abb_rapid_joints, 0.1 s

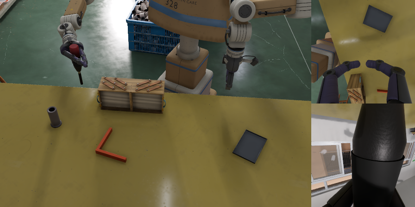R joints 68 47 -82 75 7 23 -13, 628 -192 1060, 64 77 -1, -77 64 1, 0, tips 0 24 142, 0 31 157. L joints 123 46 -112 110 -84 20 -10, 370 331 1002, 0 0 -100, 94 34 0, 12, tips 0 14 130, 0 -14 131. Torso joints 495. Base. Camera 1295 538 1781, -62 -35 -70, -51 86 1
T_ROB_R: MoveAbsJ [68.2,46.7,-82.4,75.2,7.0,23.3,-13.4], vmax, fine, tool0;
T_ROB_R: g_MoveTo 0.0;
T_ROB_R: Set_thumb [0.0,24.5,142.3];
T_ROB_R: Set_index [0.0,30.7,157.3];
T_ROB_L: MoveAbsJ [122.9,46.3,-112.3,110.0,-84.1,20.4,-9.6], vmax, fine, tool0;
T_ROB_L: g_MoveTo 11.7;
T_ROB_L: Set_thumb [0.0,14.2,130.0];
T_ROB_L: Set_index [0.0,-14.1,130.7];
Set_torso [494.5];
Set_base [0.0,0.0,0.0];

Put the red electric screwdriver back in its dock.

T_ROB_R: MoveAbsJ [68.6,46.8,-82.6,75.5,6.4,23.0,-13.3], vmax, fine, tool0;
T_ROB_R: Set_thumb [15.0,57.3,108.4];
T_ROB_R: Set_index [-18.0,-29.3,136.3];
T_ROB_L: MoveAbsJ [122.9,46.4,-112.3,110.0,-84.1,20.3,-9.6], vmax, fine, tool0;
T_ROB_L: g_MoveTo 11.8;
T_ROB_L: Set_thumb [0.0,14.0,130.1];
T_ROB_L: Set_index [0.0,-14.1,130.6];
Set_base [3.2,-7.0,0.5];
